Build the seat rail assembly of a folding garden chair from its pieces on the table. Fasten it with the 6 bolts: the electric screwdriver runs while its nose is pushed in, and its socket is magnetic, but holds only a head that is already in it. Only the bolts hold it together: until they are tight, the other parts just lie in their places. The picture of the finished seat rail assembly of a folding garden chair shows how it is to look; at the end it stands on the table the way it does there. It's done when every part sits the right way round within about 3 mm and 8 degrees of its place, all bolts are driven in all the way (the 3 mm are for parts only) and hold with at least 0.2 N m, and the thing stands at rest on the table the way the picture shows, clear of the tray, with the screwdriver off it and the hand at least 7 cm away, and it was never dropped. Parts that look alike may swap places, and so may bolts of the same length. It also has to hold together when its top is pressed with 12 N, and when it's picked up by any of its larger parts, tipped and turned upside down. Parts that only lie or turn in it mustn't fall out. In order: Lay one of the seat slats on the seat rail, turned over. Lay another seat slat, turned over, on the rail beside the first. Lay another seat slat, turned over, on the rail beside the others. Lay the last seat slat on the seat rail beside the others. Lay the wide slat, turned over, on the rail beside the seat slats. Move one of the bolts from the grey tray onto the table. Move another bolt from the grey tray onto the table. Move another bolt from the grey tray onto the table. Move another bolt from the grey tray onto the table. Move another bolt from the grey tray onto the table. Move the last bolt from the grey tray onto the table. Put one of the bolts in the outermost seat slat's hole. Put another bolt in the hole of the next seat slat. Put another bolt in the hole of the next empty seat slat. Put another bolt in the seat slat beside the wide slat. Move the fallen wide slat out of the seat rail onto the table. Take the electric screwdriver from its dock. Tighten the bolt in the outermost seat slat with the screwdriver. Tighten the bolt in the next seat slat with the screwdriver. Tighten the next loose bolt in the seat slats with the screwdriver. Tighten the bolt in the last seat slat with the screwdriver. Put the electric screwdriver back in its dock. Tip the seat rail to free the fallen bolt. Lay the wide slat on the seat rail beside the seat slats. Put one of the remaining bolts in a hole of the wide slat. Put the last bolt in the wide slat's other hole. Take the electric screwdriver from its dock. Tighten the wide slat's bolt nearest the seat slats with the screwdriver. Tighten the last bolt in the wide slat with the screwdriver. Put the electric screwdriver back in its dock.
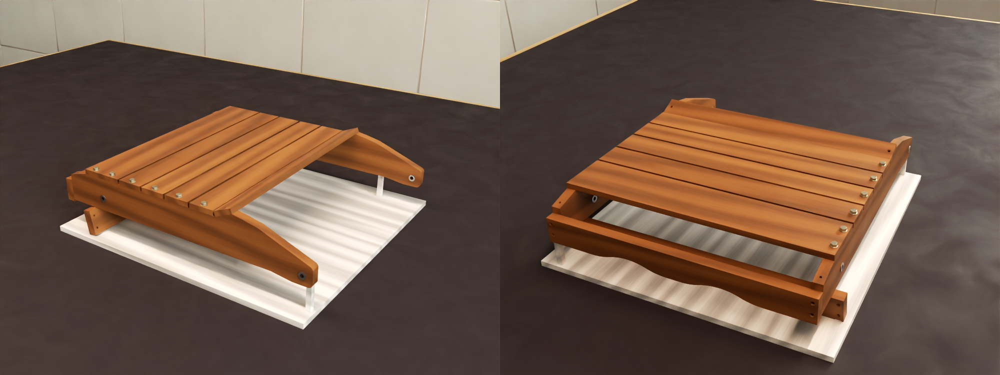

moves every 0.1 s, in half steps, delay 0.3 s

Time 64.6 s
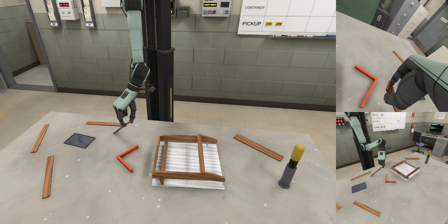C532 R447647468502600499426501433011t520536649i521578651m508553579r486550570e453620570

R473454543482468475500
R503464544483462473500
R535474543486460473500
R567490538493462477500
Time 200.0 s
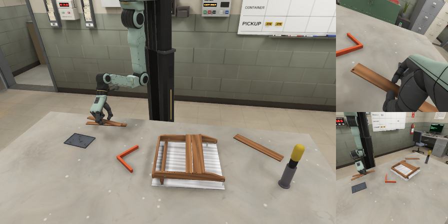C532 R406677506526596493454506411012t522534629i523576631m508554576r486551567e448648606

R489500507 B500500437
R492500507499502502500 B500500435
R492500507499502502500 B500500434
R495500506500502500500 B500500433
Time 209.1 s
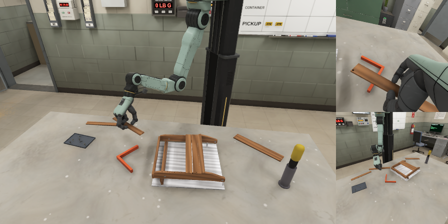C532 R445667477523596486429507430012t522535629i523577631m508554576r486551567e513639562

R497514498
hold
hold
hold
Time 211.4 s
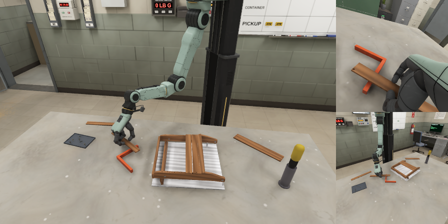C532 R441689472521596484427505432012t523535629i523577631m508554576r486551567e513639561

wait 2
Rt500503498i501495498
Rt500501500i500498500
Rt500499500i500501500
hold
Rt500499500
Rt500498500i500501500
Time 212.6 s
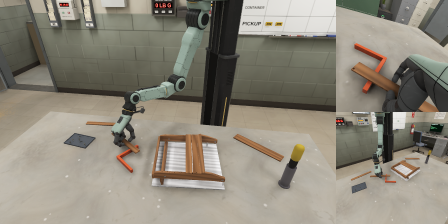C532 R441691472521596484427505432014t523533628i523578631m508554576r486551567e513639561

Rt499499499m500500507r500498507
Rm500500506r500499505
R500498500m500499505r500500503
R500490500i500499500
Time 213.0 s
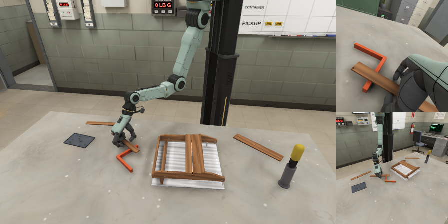C532 R441691472521596484427505432027t523524630i522587631m508553581r486549573e513639561

R499478502r500500501
R499458502
R500444500
R500442500
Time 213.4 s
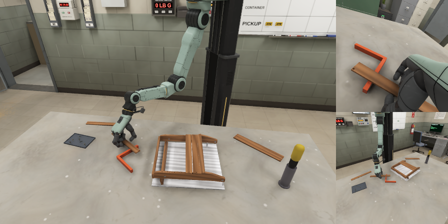C532 R441691472521596484427505432027t522524629i522588631m508552589r486548579e513639562

R500452500
R500466500
R500480500
R498490499
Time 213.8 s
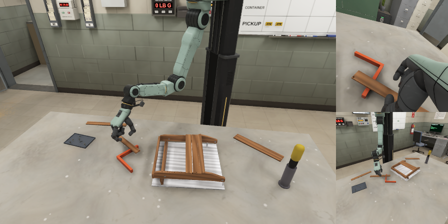C532 R441681472521596484427504432026t522524629i522588631m508552589r486548579e513638561

Rm500500501
R500500500
hold
hold
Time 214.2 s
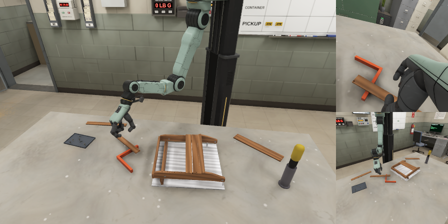C532 R441674472521596484427504432026t522524629i522588631m508552589r486548579e512638560

Rt500499502i499503503
Rt501492512i498512513
Rt500479519i497525518
Rt498470515i499530512
Rt500473506i500518504
Rt498485500i501507500
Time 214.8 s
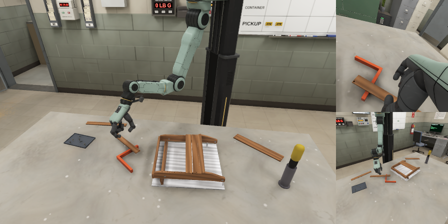C532 R441674472521596484427505432032t522522633i521593637m508552590r486548579e512638560

Ri500504499
Rt498497499
hold
R504500495t500507501i500491502
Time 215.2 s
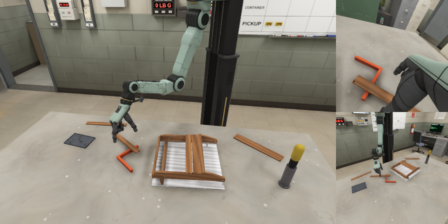C532 R441674472521596484427505432077t522491648i519621649m508552590r486548579e512638560

R513498487503500505500t500511502i500487502
R527498470508500509500t500513501i500486501
R547500451513498516500t500512500i500489500
R556500440516498518500t500510500i500490500
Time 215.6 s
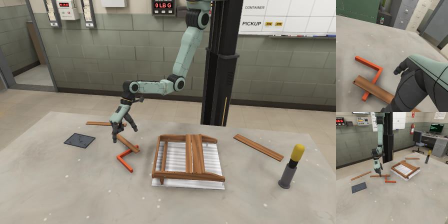C532 R441674472521597484427504432075t520492648i519619649m508552590r486548579e512638560

R555498441516498518500t500510500i500490500
R545498454513498516500t500510500i500490500
R529500470508500509500t500511500i500489500
R515500484503500505500t500510500i500495500
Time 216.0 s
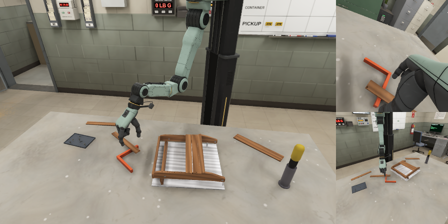C532 R451674461509599494427503432052t520506649i519603650m508552590r486548579e516637554

R507500495t500509500i500495500
R504500498t500499500i500497500
Rt500508498i501486498m500500497r500501498
Rt501521496i503475495m500499496r500500496
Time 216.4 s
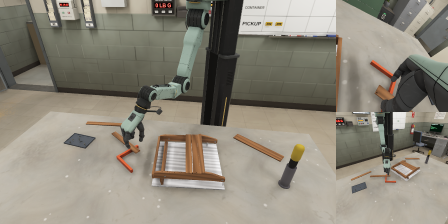C532 R456674456502600500427502432034t520519649i519593650m508552590r486548579e520636549

Rt503532492i505469491m500500496
Rt500494501i499511502m500501502r500500502
Rm500500503
Rt498481504m500500503
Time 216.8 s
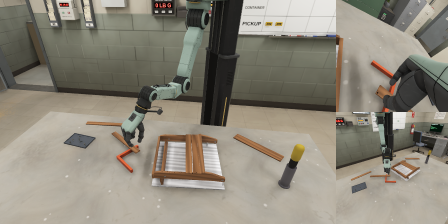C532 R456674455502600500427502431017t520529647i521578648m508552587r486549577e520636549

hold
hold
hold
hold
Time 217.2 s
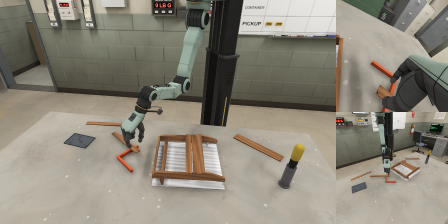C532 R456674455502600500427502431026t520525648i520588650m508552589r486549579e520636549

R500504500
R498516499500502500500
R500528497
R501534496500504500500
R500532497
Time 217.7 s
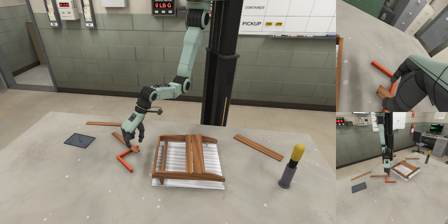C532 R456675455502600500427502432028t519524648i520588650m508552589r486549579e520636549

R500526500
R500520500
R500514500
R500510500
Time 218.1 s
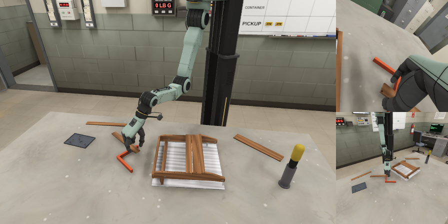C532 R456681455502600500426502433028t519524648i520588650m508552589r486549579e521637549

hold
hold
hold
R500500500
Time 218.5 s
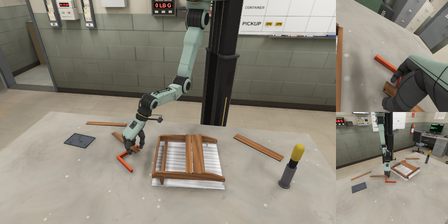C532 R456685455502600500426502433028t519524648i520588650m508552589r486549579e521637550

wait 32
Rt500502500i499498500
Rt500505500i500495500
hold
Rt500504500i501495500
Rt500503500i500495500
Rt500503500i500495500
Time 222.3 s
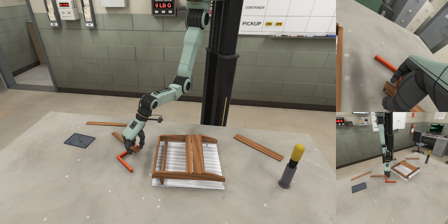C532 R456685455502600500426502433025t519526648i519587650m508552589r486549579e521637550

Rt500503500i500495500
Rt500503500i501495500
Rt500504500i501495500
Rt500501500i500499500
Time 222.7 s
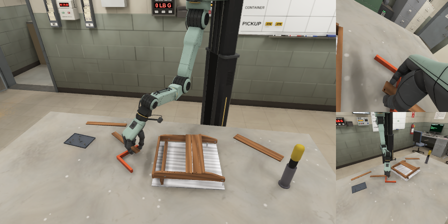C532 R456685455502600500426502433017t520530648i520580650m508552589r486549579e521637550

Rt500504499i500495499m500500499r500500499
Rt500505499m500500496r500500496
Rt500507499i501493498
Rm500500496r500500496
Rm500500496r500500497
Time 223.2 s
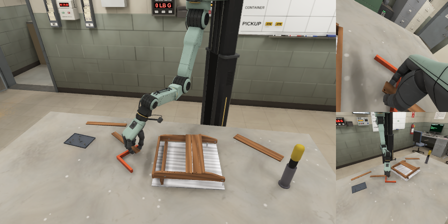C532 R456685455502600500426502433013t520532649i521577650m508552589r486549579e521637550

Rm500500496r500501497
Rm500500496r500501497
hold
Rm500501498r500501498
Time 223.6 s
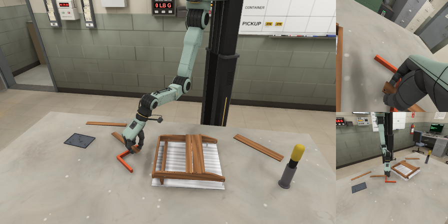C532 R456685455502600500426502433013t520532649i521576650m508552583r486549574e521637550

hold
R500488500
R500472500
R496450505t501506499
R493432509
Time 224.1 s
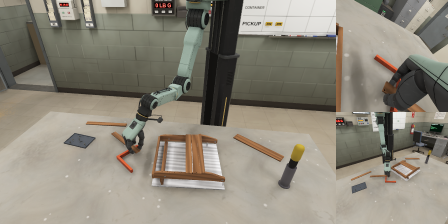C532 R456685455502600500426502433013t520532649i521576650m509553579r486550570e521637550

R482420519
R473416530
R470414535
R466412537
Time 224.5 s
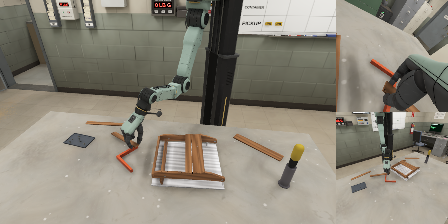C532 R455675456502600500426501433014t520532649i521576650m509553579r486550570e520636549

R466410537
R467412538501502498500
R463414542497508495500
R460416547489516491500t501507498
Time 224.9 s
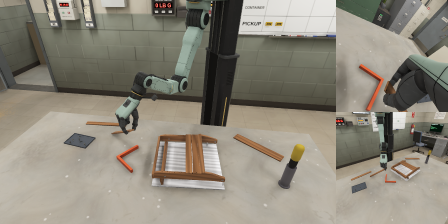C532 R450658462502600499426501433014t520532649i521576650m509553579r486550570e515634549

R458426549482526488500
R458440546477534484500
R459456532474538484500
R458468515473542489500t500504499
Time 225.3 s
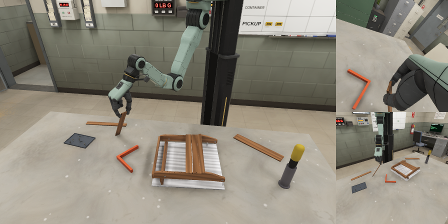C532 R441636472505600494421500438013t520533649i521576650m509553579r486550570e507631547

R455480492475544493500
R452490474477546497500
R453500460479546501500
R453504450481548505500
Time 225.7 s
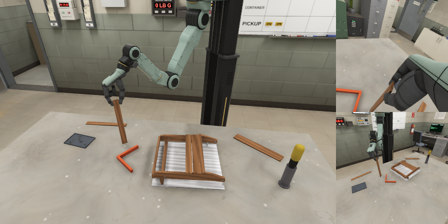C532 R434626478511596475409500459010t520535648i521575650m509553579r486550570e502629550

R453504444481548505500
R451504443481548505500
R451504443481548508500
R449504442481550508500
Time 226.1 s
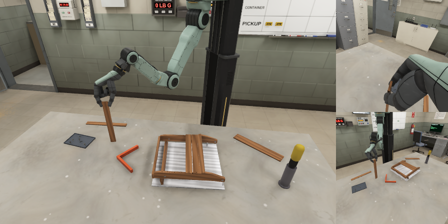C532 R421625469498589455400497499009t520535648i521574649m509553579r486550570e502627546

R453506444481548505500
R459506449483542505500
R468510459480536509500
R485520480471528517500
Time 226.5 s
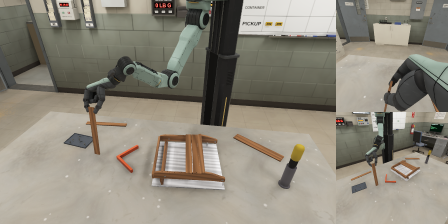C532 R411625457480583447405497531009t520535648i521574649m509553579r486550570e501620536

R508530506467518522500
R529532534470508522500
R546526552479502517500t501504500
R554522561488500511500
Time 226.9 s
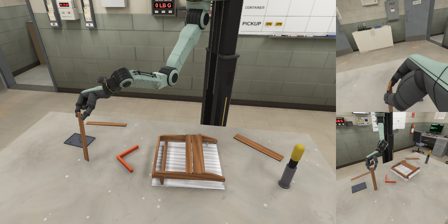C532 R401628447456569443420500560009t520535648i521574649m509553579r486550570e501615529

R555518562
R555522562
R554526561
R552532562
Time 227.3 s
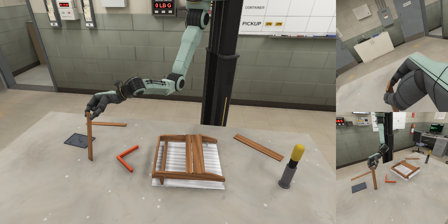C532 R409632457446553434423501563009t520536648i521574649m509553579r486550570e512630543

R551536561
R549540560504500498500
R547544556507500495500
R544550553508500493500
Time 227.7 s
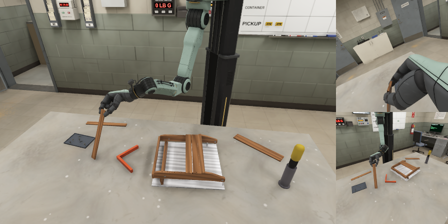C532 R421638471446552434423500563009t520536648i521574649m509553579r486550570e523640556

R541556551509500492500t500504499
R541558548511500493500
R538562546511500493500
R532566541510500490500
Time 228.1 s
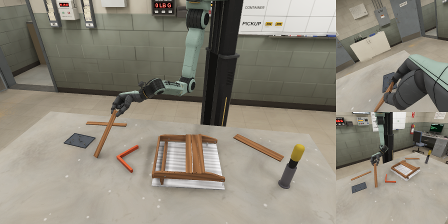C532 R432647484448556436423500564009t520536648i521574649m509553579r486550570e532645569

R528568535510500490500
R526572531509500492500
R523576526508500493500
R518578522507500495500
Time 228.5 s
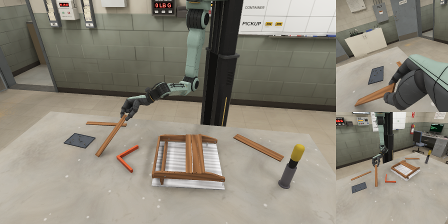C532 R440661494451564440423500564009t520536648i521574649m509553579r486550570e539648580

R515572517t501504499
R510560510501500498500
R505546507i500496500
R503532505
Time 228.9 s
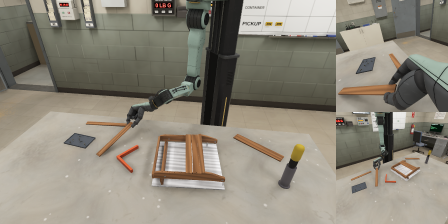C532 R445678500454569444423500564009t520536648i521574649m509553579r486550570e543648586

R503518502t500504499
R503508500t500505499i501494499
hold
R500502500
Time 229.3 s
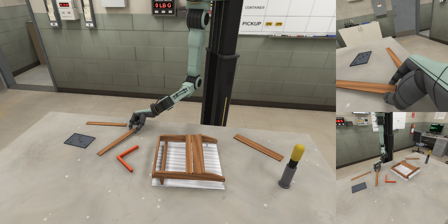C532 R447689502455570445423500564008t521536648i521574650m509553579r486550570e544648588

R498502499501498498500
hold
hold
hold
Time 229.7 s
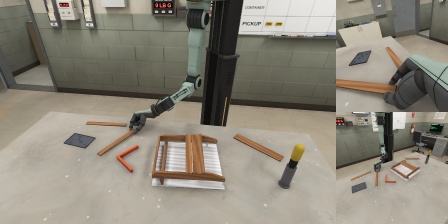C532 R447690502455570445423500564008t521536648i521574651m509553579r486550570e544648588

Rt499503499i500497499
Rt500501500i500499500
Rt500499500i500501500
hold
Rt500499500i500502500
Rt500499500
R500502500t500495500i499506500
Rt499490500i498512499m500500502r500499504
Rt498485500i498517499r500499506
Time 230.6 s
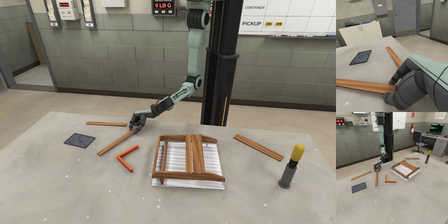C532 R447690502455570445422500563010t521535648i521574650m509553579r486550570e544648588

Rt498484500i498517499m500497506r500499506
Rt497487500i498513500m499500507r500499505
Rm499500507
R502496501t499503500i500500501r500499503
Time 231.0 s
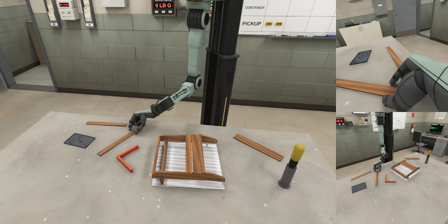C532 R447690502455570444422500563023t521526648i520584649m509553581r486549574e544648588

R503482505t499507500i500497501
R502464501505500497500t500507500m500500501r500500501
R493450492514502488500t500504500i500495500
R482448481522502482500t501509499i501489499m500500499r500501498
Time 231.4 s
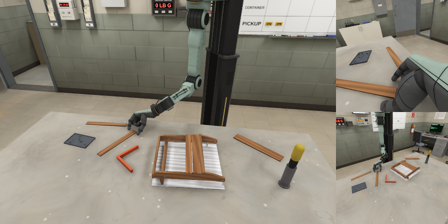C532 R447690502455570444422500563039t520515648i519595649m508552588r486548579e544649588

R476456473526500477500t502521496i503478496m500500496r500500496
R474464469527498476500t502528493i504473493
R475468467526500477500t500492501i499508501m500500502r500500502
R478472473523500480500m500500503
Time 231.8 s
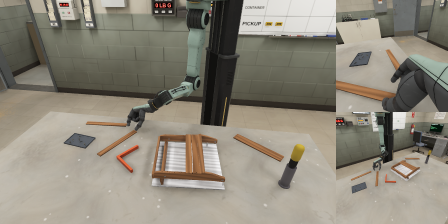C532 R446680501461578452423500564026t519525648i520588650m508552589r486548579e540648582

R485480480517500485500t499481504
R492488488509500492500t499493501m500501501
hold
Rm500500501
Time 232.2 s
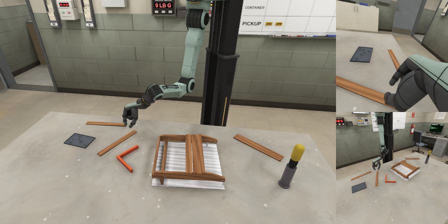C532 R442674496475592468423501564018t520531647i520583649m508552588r486548579e528644565

hold
hold
hold
hold
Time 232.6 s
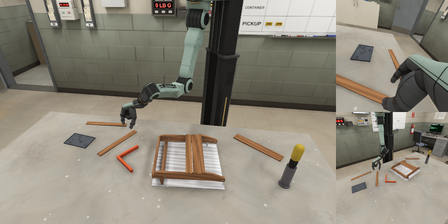C532 R441672494479594472423501564028t519523648i520588650m508553589r486549580e526642561

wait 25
Rt500496501i499506501
Rt500485502i499518502
Rt501476501i500527500
Rt501473499i501525498
Rt500478497i501518497
hold
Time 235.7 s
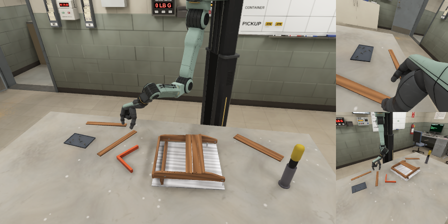C532 R441672494479594472423501564033t519521649i519592651m508552590r486549580e526642561

hold
hold
hold
R495500496501500498500t500507501i500498501
